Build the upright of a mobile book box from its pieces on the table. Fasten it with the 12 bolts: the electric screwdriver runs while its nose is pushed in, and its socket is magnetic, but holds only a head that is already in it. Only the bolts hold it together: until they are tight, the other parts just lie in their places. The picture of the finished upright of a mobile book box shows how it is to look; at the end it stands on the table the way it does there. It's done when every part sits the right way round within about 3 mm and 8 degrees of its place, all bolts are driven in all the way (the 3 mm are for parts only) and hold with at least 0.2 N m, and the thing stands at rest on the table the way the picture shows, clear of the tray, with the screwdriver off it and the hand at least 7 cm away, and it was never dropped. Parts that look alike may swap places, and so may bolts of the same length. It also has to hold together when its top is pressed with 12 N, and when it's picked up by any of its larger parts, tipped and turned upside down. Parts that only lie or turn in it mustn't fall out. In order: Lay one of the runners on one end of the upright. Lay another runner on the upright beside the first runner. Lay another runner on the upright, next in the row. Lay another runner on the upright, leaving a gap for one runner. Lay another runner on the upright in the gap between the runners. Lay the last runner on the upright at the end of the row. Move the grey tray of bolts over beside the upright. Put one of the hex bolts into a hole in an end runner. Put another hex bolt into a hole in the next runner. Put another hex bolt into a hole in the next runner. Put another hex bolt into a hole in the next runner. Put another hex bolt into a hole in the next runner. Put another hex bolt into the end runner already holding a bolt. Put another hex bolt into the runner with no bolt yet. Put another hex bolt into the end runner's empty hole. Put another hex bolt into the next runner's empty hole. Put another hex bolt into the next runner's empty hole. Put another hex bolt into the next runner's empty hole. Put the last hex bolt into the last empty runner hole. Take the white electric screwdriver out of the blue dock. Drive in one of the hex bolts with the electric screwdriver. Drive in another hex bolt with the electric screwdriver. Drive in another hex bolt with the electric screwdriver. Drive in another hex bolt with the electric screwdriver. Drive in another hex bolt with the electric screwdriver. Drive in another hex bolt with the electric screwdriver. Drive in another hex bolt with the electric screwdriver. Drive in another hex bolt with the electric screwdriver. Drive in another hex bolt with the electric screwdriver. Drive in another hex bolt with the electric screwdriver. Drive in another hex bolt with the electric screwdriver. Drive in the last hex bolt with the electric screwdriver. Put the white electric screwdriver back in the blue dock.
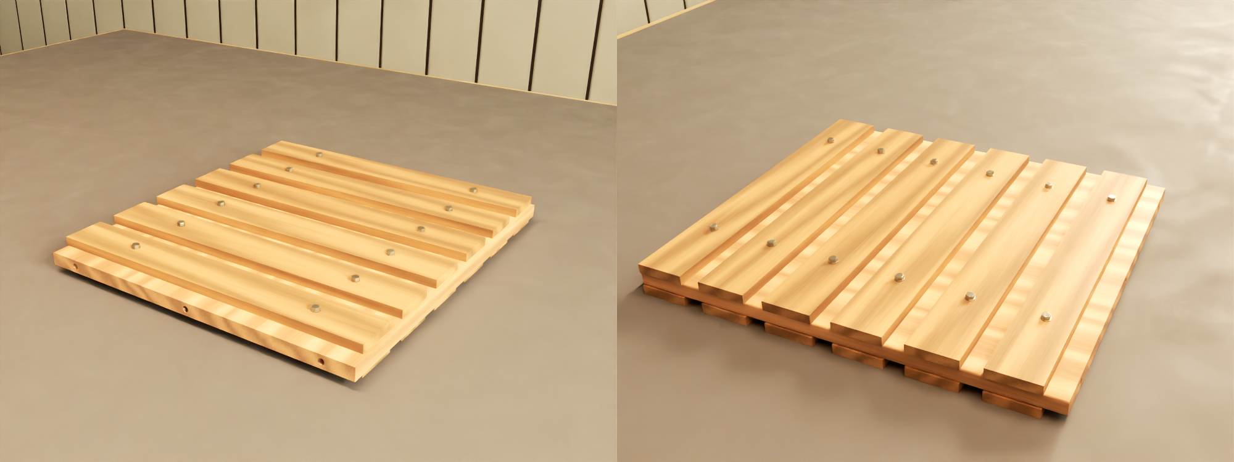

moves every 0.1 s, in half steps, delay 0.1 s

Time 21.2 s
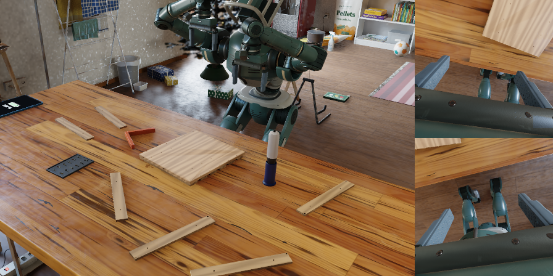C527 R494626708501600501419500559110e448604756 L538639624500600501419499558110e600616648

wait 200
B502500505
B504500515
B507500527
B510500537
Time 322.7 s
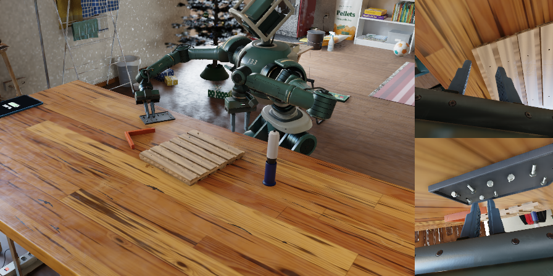C527 R437706698524563426595500531014e468657798 L531680618501600500404501473042e595637580

R500510498
R500508498
hold
R500502500
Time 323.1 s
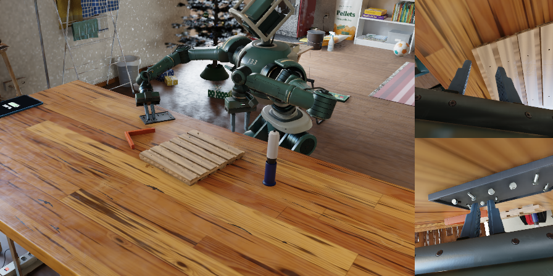C527 R437708698524563426595500531014e468658798 L531680618501600500404501473042e595637580

R500502500500500500486
hold
hold
hold
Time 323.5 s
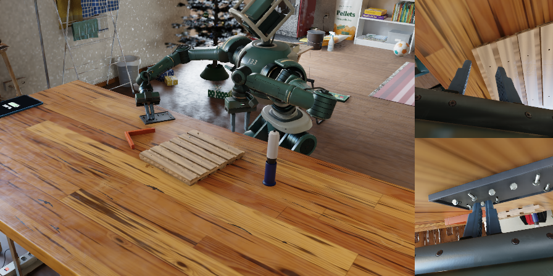C527 R437708698524563426595501531006e468658798 L531680618501600500404501473042e595637580

hold
hold
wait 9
R502496500
R502478500
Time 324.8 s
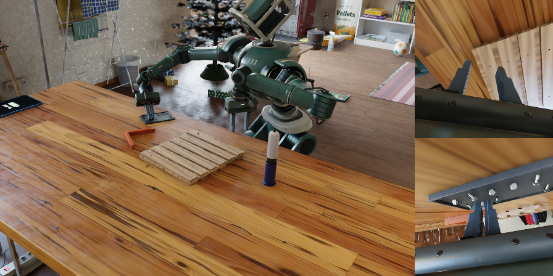C527 R437708698524563426595501531006e468658798 L531680618501600500404501473042e595637580

R502458496500496506500
R513444481497484522500
R524446461496472536500
R532466447496462548500
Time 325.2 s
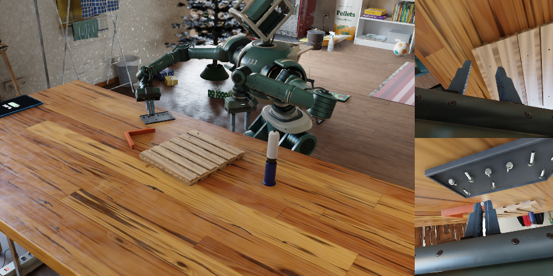C527 R439699695523565427592511538006e467654797 L531680618501600500404501473042e595637580

R534486443494458554500
R537494442494456554500
R539496442496454554500
R537500442498454554500
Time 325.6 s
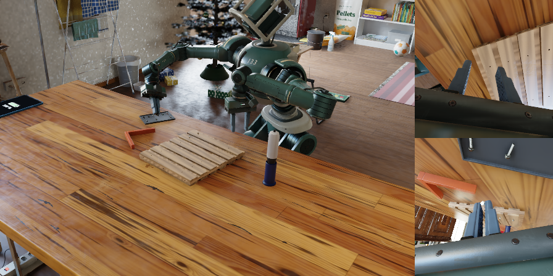C527 R447696683518570431564545563006e464653790 L531680618501600500404501473042e595637580

R535500441498452552500e482486449
R535500439500452552500
R537498440500452552500
R537496442500450550500
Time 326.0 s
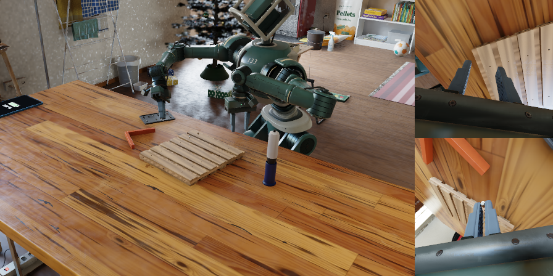C527 R453696672514575436522561576006e461650781 L531680618501600500404501473042e595636580

R537496442502448548500
R537496442504448548500
R537498440504448548500
R537496440504448546500
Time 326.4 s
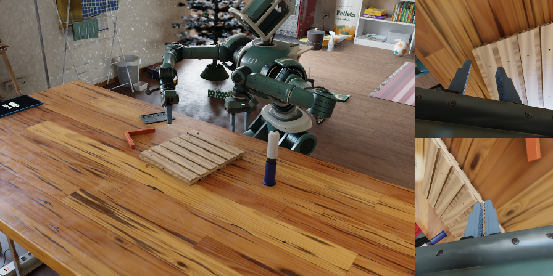C527 R461695659509580441468558575006e458647767 L531680618501600500404501473042e595636580

R537496442506448546500
R537496442506446544500e509470422
R535498441506448542500
R528508449506454536500
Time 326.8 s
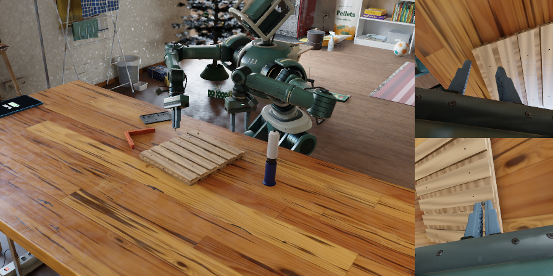C527 R469695646502585447424536554006e459642750 L531680618501600500404501473042e594637580

R522518461505462528500
R513528477503478516500
R506526490502492506500
R502518498
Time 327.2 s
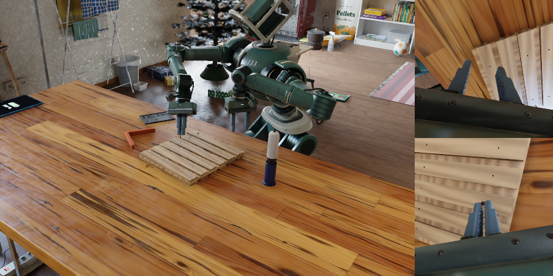C527 R474698637498587450407516532006e462641739 L531680618501600500404501473042e594638580

R500510500
hold
hold
R500500502
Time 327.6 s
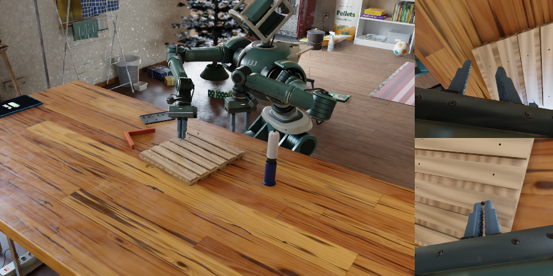C527 R474701637498587450406516531006e462642738 L531680618501600500404501473042e594638581

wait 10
R500502500
R498506500
R498510500
R500508500
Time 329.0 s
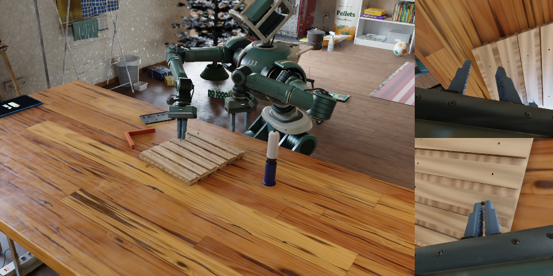C527 R474702637498587450406516531006e462643738 L531680618501600500404501473042e594638580

R500504500
R500502500
R500504500
hold
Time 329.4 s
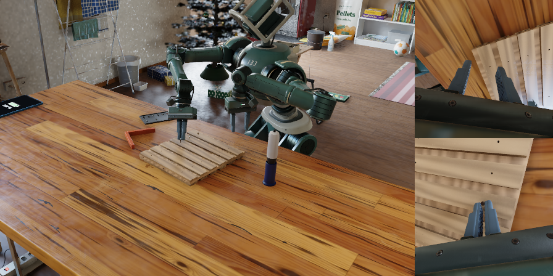C527 R474703637498587450406516531006e462643738 L531680618501600500404501473042e594638581

R500502498
R500504500
hold
hold
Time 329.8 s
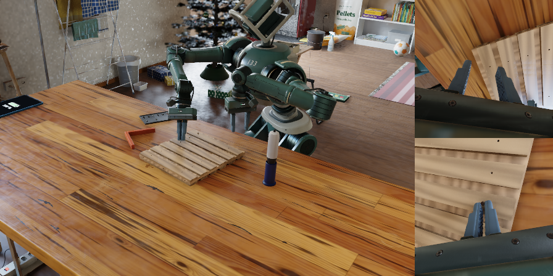C527 R474703637498587450406516531006e462644738 L531680618501600500404501473042e594638581

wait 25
R500500500500500500514
R500502500500500500508
R498494502
R498478504
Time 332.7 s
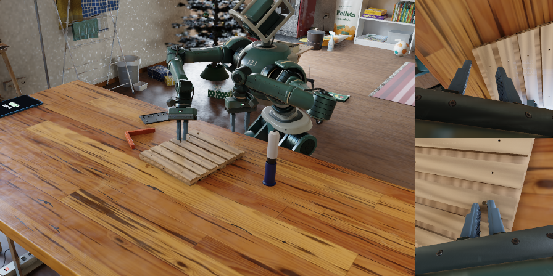C527 R474703637498587450406516531013e462644738 L531680618501600500404501473042e594638581

R493462514498510492500
R482460535495530478500
R472472555493544466500
R465488565492552460500
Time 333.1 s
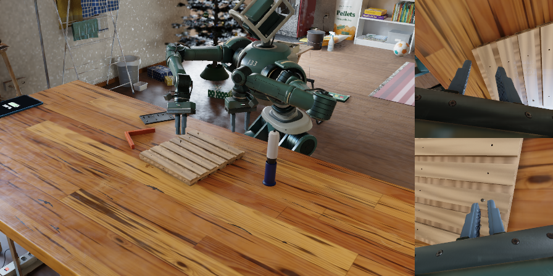C527 R472697641499586449411523540014e461642743 L531680618501600500404501473042e594638580

R465502569494554456500
R463504570494554454500
R463502570494552454500
R465502569496552452500
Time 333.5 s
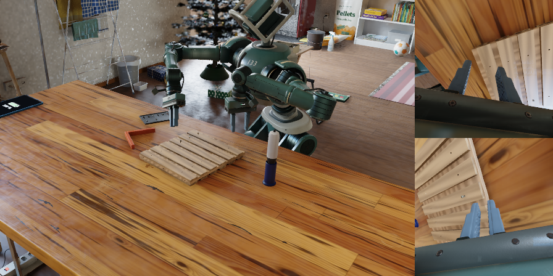C527 R464696656505582444446550568014e458646762 L531680618501600500404501473042e594638580

R465502571498552452500e511512579
R463502574498550452500
R465502575498550450500
R465504569500550448500
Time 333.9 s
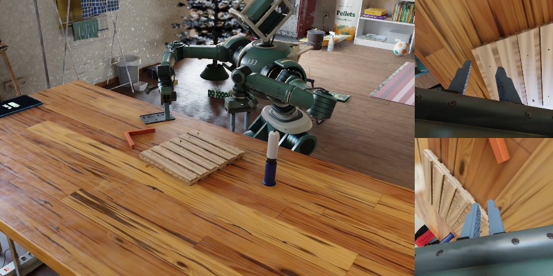C527 R457696671511578438496563578014e460649780 L531680618501600500404501473042e595637580

R465504567502548448500
R465504567502546448500
R465504567502546448500
R463504568504546448500e522500545
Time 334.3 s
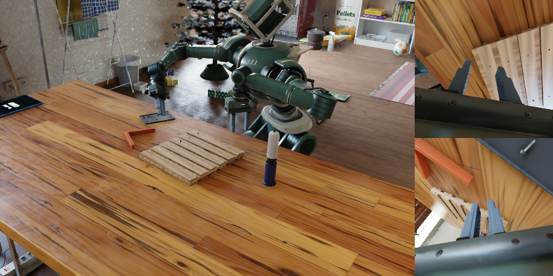C527 R449696686517572433548553570014e465652794 L531680618501600500404501473042e595637580

R461502570504544446500
R461500570504544446500
R465510565506540448500
R474524553506532456500
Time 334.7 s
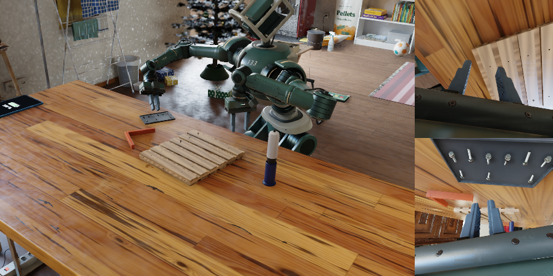C527 R441697701522566429585523548014e470653803 L531680618501600500404501473042e594638580

R482534537505522470500
R491536520503510486500
R498528506
R498514500500500500500
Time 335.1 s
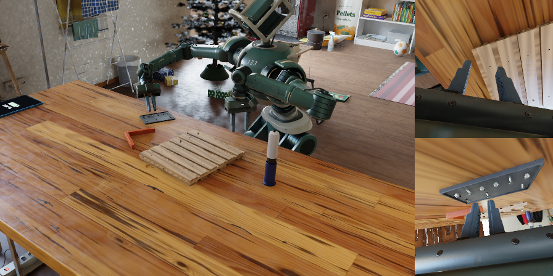C527 R437703710525563427595500532014e472655806 L531680618501600500404501473042e594638580

hold
hold
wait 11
R502500500
R504504502500502500500
